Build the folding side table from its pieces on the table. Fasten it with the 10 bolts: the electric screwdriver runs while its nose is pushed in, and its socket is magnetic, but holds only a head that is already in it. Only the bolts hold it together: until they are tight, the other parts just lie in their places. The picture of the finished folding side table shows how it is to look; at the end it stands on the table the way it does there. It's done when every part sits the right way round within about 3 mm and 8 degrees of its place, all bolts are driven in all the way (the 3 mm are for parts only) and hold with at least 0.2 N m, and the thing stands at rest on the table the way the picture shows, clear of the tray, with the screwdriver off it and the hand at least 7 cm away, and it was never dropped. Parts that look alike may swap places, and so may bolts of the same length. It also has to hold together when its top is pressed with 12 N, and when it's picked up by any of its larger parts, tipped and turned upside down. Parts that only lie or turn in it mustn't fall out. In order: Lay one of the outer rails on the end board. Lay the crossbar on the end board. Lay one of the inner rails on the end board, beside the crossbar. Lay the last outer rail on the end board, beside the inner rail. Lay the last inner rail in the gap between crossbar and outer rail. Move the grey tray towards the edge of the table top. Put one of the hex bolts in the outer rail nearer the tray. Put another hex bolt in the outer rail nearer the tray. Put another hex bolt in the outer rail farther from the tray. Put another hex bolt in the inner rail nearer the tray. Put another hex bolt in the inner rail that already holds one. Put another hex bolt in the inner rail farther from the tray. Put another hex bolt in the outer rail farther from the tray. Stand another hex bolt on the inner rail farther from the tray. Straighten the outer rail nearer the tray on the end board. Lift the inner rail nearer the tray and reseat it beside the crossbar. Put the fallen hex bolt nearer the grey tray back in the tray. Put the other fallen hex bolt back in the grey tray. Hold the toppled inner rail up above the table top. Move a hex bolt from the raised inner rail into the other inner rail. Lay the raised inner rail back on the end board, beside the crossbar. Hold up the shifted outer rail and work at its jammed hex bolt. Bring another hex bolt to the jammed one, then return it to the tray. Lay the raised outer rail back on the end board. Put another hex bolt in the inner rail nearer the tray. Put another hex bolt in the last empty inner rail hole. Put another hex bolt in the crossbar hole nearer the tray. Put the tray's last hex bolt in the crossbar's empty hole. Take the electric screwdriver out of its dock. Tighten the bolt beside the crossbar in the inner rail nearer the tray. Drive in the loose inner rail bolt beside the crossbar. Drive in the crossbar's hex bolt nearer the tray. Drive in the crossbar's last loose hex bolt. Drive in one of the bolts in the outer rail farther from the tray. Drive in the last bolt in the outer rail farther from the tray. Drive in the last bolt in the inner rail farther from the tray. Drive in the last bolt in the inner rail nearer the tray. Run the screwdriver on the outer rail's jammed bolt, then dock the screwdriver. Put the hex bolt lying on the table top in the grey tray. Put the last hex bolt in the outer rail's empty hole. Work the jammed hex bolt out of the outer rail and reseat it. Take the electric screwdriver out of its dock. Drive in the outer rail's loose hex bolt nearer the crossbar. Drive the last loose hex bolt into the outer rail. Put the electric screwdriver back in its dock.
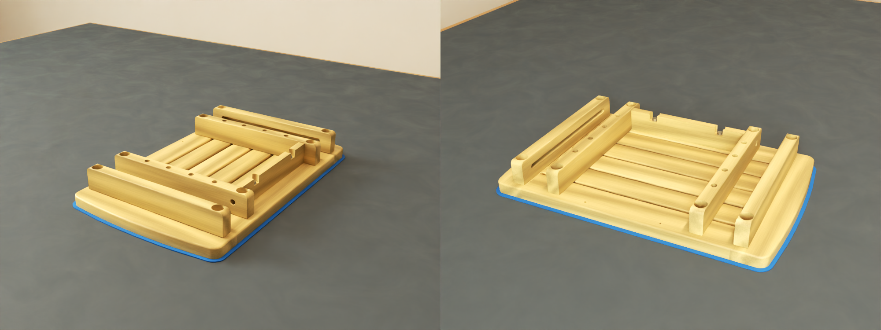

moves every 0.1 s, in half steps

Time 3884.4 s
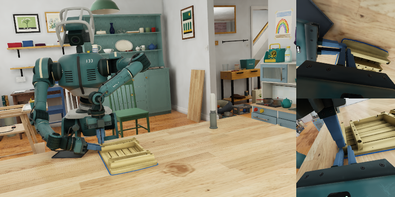C509 R437604555588534533534501406013e348572598 L437598556500600499591500542004e491507593

hold
hold
hold
hold
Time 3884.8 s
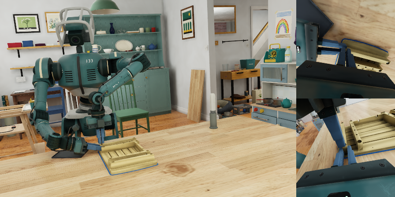C509 R437604555588534533534501406013e348572598 L437598556500600499591500542004e491507593

hold
hold
hold
hold
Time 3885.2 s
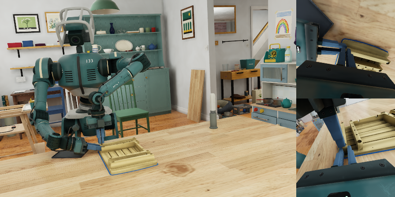C509 R437604555588534533534501406013e348572598 L437598556500600499591500542004e491507593

R497516500 L501496498
L501494498
hold
hold
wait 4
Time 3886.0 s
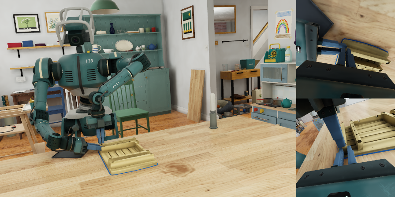C509 R437604555588533533534501406013e348572598 L437598556500600499591500542004e491507593

hold
hold
hold
hold
hold
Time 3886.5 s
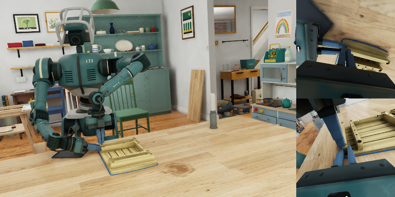C509 R437604555588533533534501406013e348571598 L437598556500600499591500542004e491507593

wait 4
L501498498
L501500498
L503502500501500498500
L503502500501500498514
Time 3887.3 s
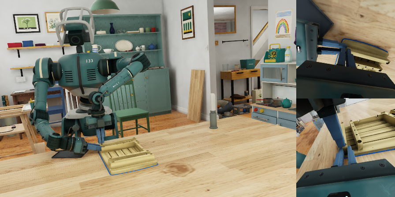C509 R437604555588534533534501406013e348571598 L437597556500600500591500542004e491507593

L503502500500502500506
hold
hold
hold
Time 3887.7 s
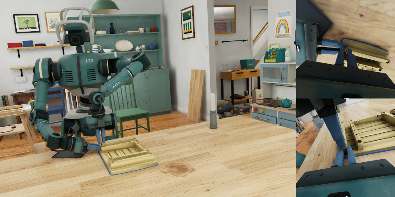C509 R437604555588534533534501406013e348571598 L437597556500600499591500541010e491507593

L500506500
L498508499
L498508499
L500506497
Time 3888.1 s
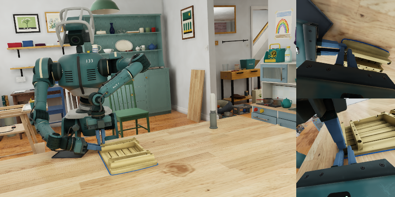C509 R437604555588534533534501406013e348571598 L437599556500600500591500541010e491508593

L501506498
hold
hold
L500504500500500500490
hold
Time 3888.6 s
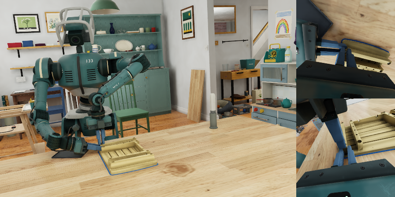C509 R437604555588534533534501406013e348571598 L437599556501600499591500541006e491508593

hold
hold
hold
hold
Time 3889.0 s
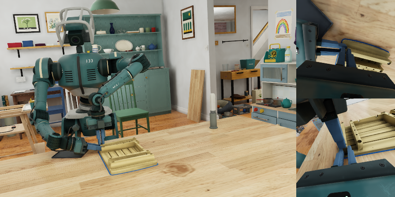C509 R437604555588534533534501406013e348571598 L437599556501600499591500541006e491508593

hold
hold
hold
hold
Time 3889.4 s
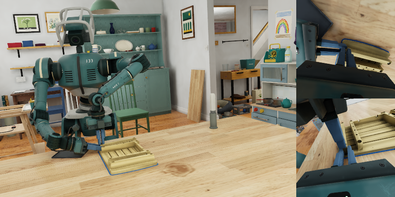C509 R437604555588534533534501406013e348571598 L437599556501600499591500541006e491508593

hold
hold
hold
hold
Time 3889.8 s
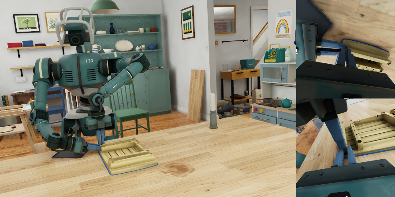C509 R437604555588534533534501406013e348571598 L437599556501600499591500541006e491508593

hold
hold
L500502500
R499518502 L501500498
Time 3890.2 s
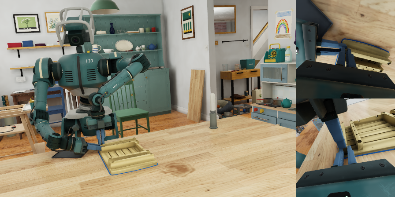C509 R437604555588534533534501406013e348571598 L437599556501600499591500541006e491508593

L501498498
hold
R496518502 L501496498
hold
L500494497
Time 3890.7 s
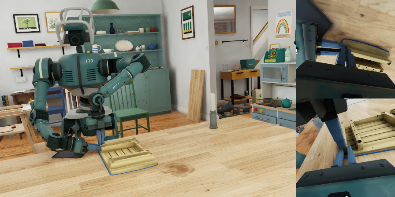C509 R437604555588533533534501406013e348572598 L437599556500600499591500541006e491508593

hold
hold
hold
hold
hold
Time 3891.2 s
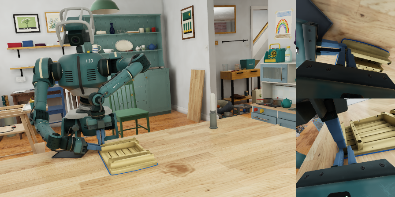C509 R437604555588533533534501406013e348572598 L437599556501600500591500541006e491508593

hold
hold
L501494498500500500500
hold
hold
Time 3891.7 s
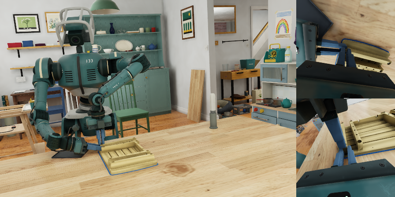C509 R437604555588533533534502406013e348572598 L437599556501600500591500541006e491508593

hold
hold
hold
L500494500
hold
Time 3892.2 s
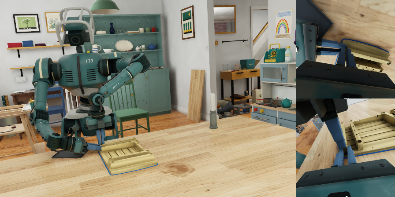C509 R437604555588533533534501406013e348572598 L437599556501600500591500541006e491508593

hold
hold
hold
hold
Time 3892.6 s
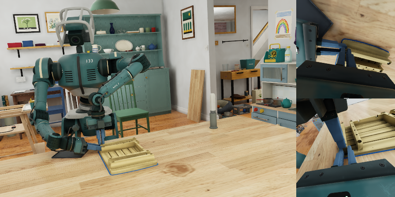C509 R437604555588533533534501406013e348572598 L437599556501600500591500541006e491508593

hold
hold
hold
hold
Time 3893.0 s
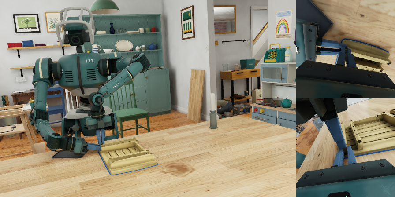C509 R437604555588533533534501406013e348572598 L437599556501600500591500541006e491508593

hold
hold
hold
hold
hold
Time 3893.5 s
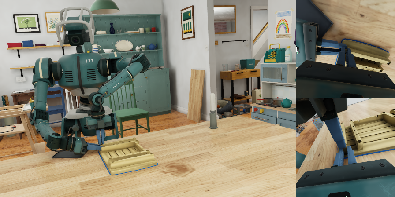C509 R437604555588533533534501406013e348572598 L437599556501600500591500541006e491508593

hold
hold
hold
hold
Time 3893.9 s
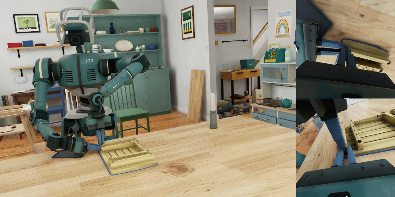C509 R437604555588533533534501406013e348572598 L437599556501600500591500541006e491508593

hold
hold
hold
hold
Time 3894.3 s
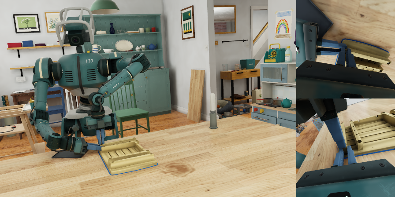C509 R437604555588533533534501406013e348572598 L437599556501600500591500541006e491508593

hold
hold
hold
hold
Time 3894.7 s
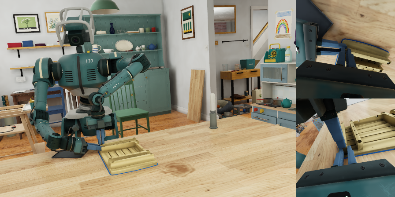C509 R437604555588533533534501406013e348572598 L437598556501600500591500541006e491508593

hold
hold
hold
hold
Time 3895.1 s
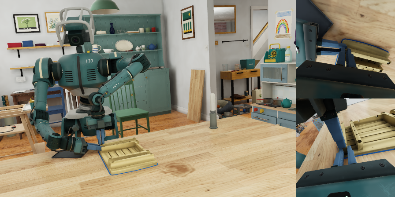C509 R437604555588533533534501406013e348572598 L437598556501600500591500541006e491508593

hold
hold
hold
hold
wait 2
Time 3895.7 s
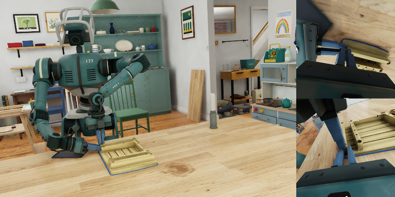C509 R437604555588533533534501406013e348572598 L437598556501600500591499541006e491508593

hold
hold
hold
hold
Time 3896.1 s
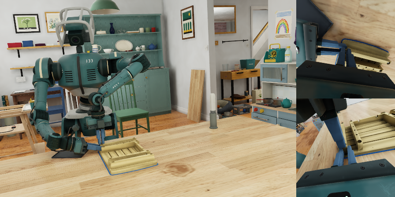C509 R437604555588533533534501406013e348572598 L437598556501600500591499541006e491508593

hold
hold
hold
hold
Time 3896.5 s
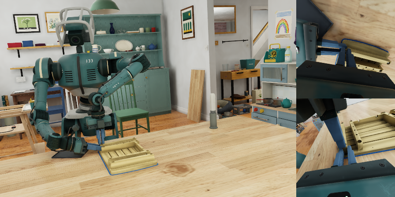C509 R437604555588533533534501406013e348572598 L437598556501600500591500541006e491508593

hold
hold
hold
hold
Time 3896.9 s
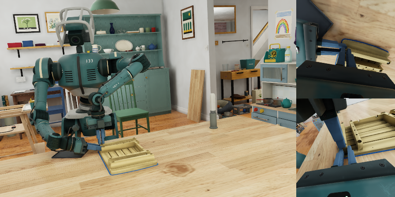C509 R437604555588533533534501406013e348572598 L437598556501600500591500541006e491508593

hold
hold
hold
hold
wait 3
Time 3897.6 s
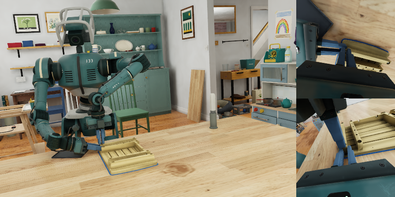C509 R437604555588533533534501406013e348572598 L437598556501600500591499541006e491508593

L500496497
hold
L500494497
hold
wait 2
